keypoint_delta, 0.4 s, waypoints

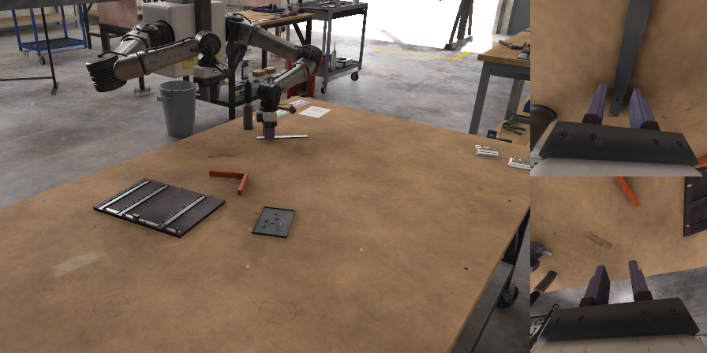R -176 456 1575, 1 100 -1, -64 0 -77, 32. L 27 688 1842, 1 100 0, 13 0 -99, 36. Base. Camera 705, 1 43 90, 100 -2 0

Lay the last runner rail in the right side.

R500500500 L500504500496500526503500474
